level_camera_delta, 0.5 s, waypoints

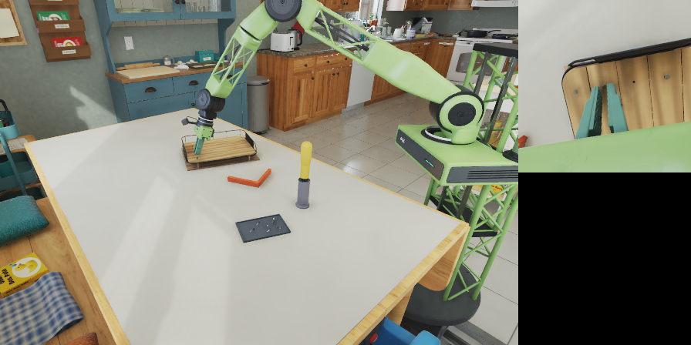R -276 563 1244, -32 94 -13, -39 -1 92, 11. Base. Camera 600, 0 47 89, 100 1 0

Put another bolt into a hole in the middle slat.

R500496500500500500505
